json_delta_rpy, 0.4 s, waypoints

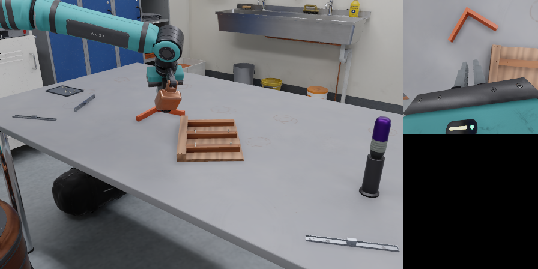R 789 -289 122, 10 48 -87, 97 -26 -2, 13. Base. Camera 251 -1391 526, 49 77 -41, 85 -53 -1

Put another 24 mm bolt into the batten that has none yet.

{"arm": {"position": {"x": -27.1, "y": 88.1, "z": 0.0}, "rotation": {"roll": -10.3, "pitch": 3.0, "yaw": -0.3}}, "base": {"forward": -0.1, "left": 0.0, "turn_left": 0.0}}
